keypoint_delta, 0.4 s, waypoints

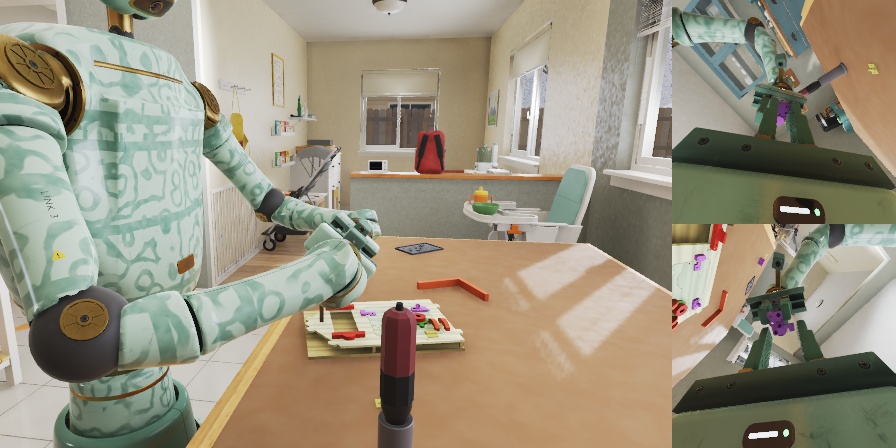R 18 194 767, 10 5 99, -76 -64 11, 36. L 10 217 786, -24 3 -97, 73 67 -16, 17. Base. Camera 410, 0 20 98, 100 0 0

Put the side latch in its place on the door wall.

R499498485 L500500500494495501506506499 B500500500
